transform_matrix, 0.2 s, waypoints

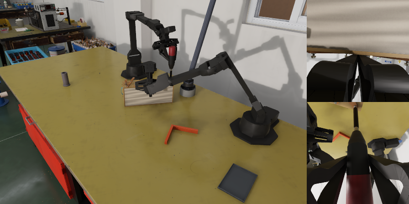R 167 5 274, 16 73 -66, -98 22 0, 35. L 273 -65 135, -57 -76 -31, 80 -60 -1, 0. Camera 1002 781 664, -58 -64 -50, -74 67 1
right matrix: -0.146 -0.976 0.159 0.167 -0.649 0.216 0.730 0.005 -0.747 0.003 -0.665 0.274; gripper: 0.035
left matrix: 0.177 0.800 -0.574 0.273 0.258 -0.600 -0.757 -0.065 -0.950 -0.014 -0.313 0.135; gripper: 0.000

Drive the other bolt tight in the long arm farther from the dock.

right matrix: -0.146 -0.976 0.159 0.167 -0.649 0.216 0.730 0.004 -0.747 0.003 -0.665 0.272; gripper: 0.025
left matrix: 0.178 0.800 -0.573 0.273 0.258 -0.600 -0.758 -0.065 -0.950 -0.013 -0.313 0.135
